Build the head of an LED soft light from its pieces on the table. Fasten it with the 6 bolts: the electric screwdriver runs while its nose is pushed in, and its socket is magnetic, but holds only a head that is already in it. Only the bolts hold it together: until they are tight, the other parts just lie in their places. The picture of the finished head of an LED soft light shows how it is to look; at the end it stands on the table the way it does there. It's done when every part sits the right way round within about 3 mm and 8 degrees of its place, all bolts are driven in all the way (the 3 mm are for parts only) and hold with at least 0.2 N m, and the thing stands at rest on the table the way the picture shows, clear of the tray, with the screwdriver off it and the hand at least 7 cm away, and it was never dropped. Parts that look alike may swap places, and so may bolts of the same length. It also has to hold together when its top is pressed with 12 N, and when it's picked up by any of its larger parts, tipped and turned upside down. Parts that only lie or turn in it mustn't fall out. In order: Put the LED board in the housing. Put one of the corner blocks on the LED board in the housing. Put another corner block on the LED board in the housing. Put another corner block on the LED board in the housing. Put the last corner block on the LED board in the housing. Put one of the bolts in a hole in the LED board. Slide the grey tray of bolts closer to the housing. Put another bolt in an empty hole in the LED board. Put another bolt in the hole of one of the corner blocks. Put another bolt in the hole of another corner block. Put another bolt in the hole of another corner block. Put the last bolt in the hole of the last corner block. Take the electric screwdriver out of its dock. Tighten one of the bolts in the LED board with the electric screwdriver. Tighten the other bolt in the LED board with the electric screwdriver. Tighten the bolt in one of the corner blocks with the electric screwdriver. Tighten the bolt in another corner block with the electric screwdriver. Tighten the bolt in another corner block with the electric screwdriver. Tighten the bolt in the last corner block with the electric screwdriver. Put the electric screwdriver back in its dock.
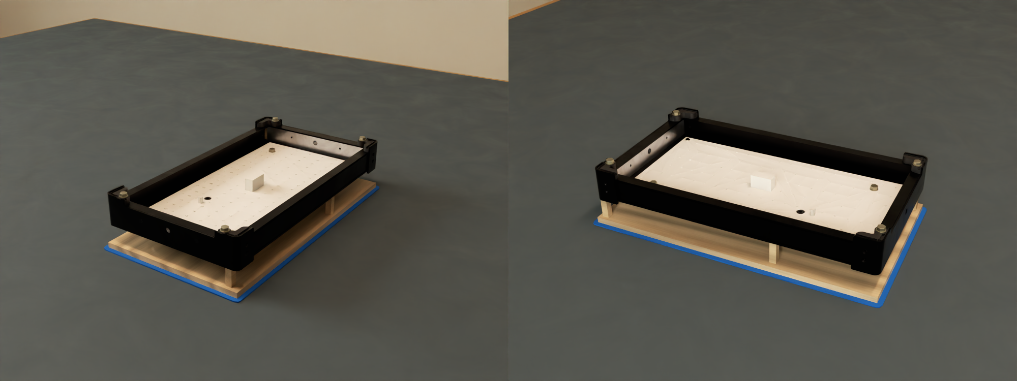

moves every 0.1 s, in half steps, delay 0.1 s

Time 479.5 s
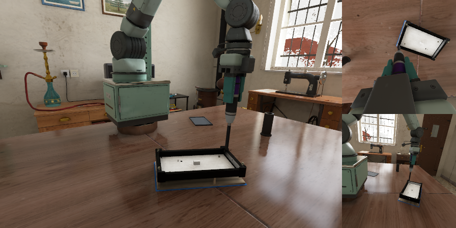C515 R548524381499600500420500440032e501409418

hold
R498508500
hold
hold
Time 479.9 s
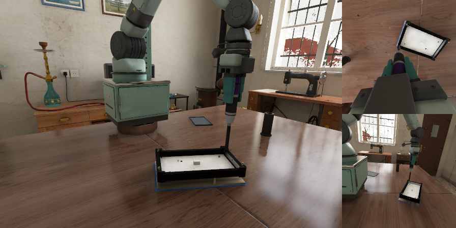C515 R548524381500600500420500440032e501409418

hold
hold
R500508502
hold
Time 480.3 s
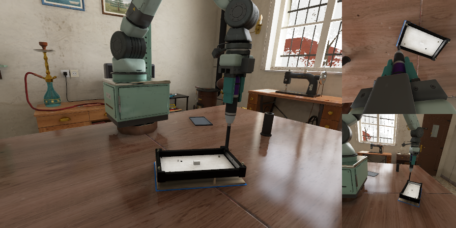C515 R548524381500600500420500440032e501410418

hold
hold
hold
R500508500
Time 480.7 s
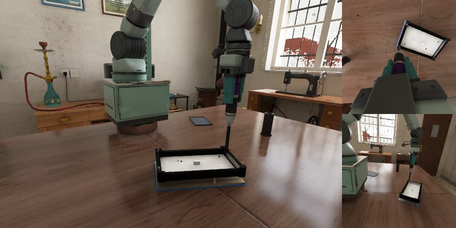C515 R548524381500600500420500440032e501410418

hold
hold
hold
hold
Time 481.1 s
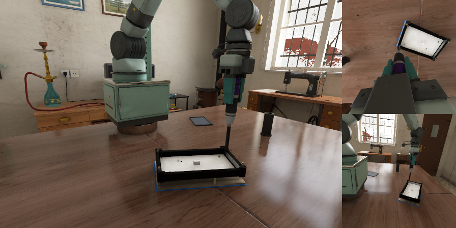C515 R548524381499600500420500440032e501410418

hold
R500508502
hold
hold
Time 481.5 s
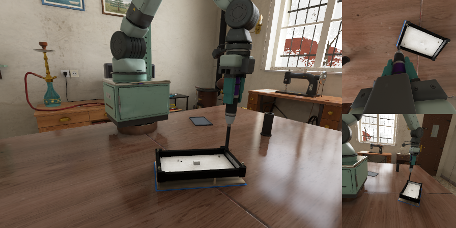C515 R548524381499600500420500440032e501410417

hold
hold
hold
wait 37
R498506500
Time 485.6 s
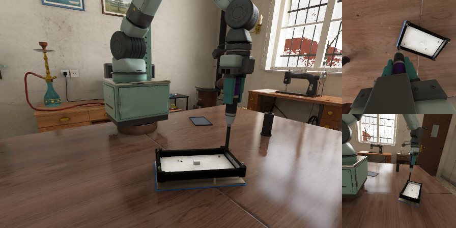C515 R548524381499600500420500440032e501410418

R500498500
R500490500
R500480498
R502470486
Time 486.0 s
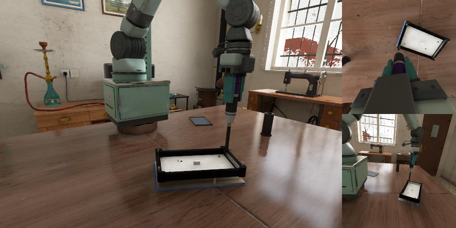C515 R548523381499600500420500440032e501409418

R506464458
R508472432
R511482409
R513490401
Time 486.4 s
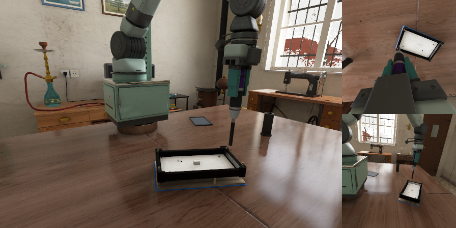C515 R549518374499600500420500440032e499410416

R511500415
R506506442
R505510468
R504510486
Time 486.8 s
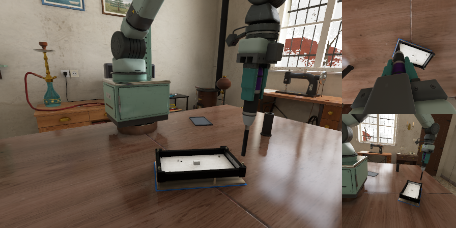C515 R551517356499600501420500440032e502418406

hold
hold
hold
hold
hold
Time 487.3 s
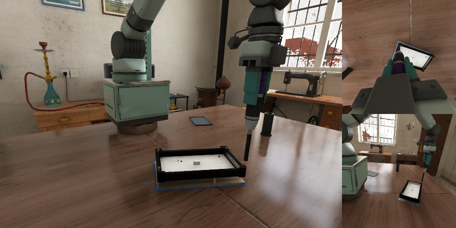C515 R552519355500600500420500440032e502420405

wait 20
R498500502
R495504505
R495506507498500498500
R495506507
R495504507
